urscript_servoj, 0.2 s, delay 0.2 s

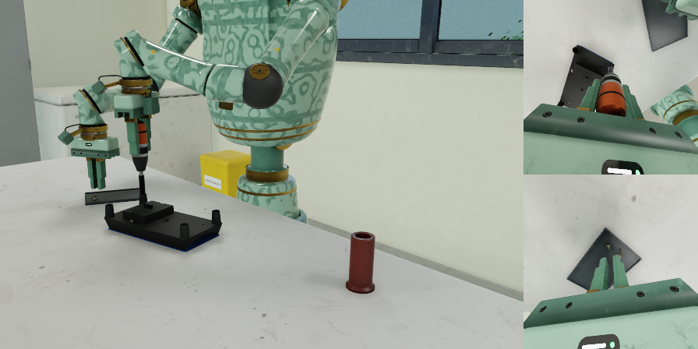R joints 35 16 -44 82 70 -115 -133, 455 -139 42, 0 0 -100, 51 -86 0, 10. L joints 51 14 -59 95 99 -137 54, 433 54 164, -1 0 -100, -87 -50 0, 36. Torso joints 389. Base. Camera 968 1070 395, -64 -72 -25, -75 66 0
servoj([0.6083, 0.2779, -0.7736, 1.4282, 1.2202, -2.0127, -2.3291]) # right
rq_move(231) # right
servoj([0.8922, 0.2427, -1.0229, 1.6591, 1.7290, -2.3854, 0.9426]) # left
rq_move(171) # left
set_torso([0.389])
set_base([0.000, 0.000, 0.0000])

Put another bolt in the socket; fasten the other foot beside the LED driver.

servoj([0.8822, 0.2378, -1.0197, 1.6465, 1.7094, -2.3749, 0.9250]) # left
rq_move(193) # left
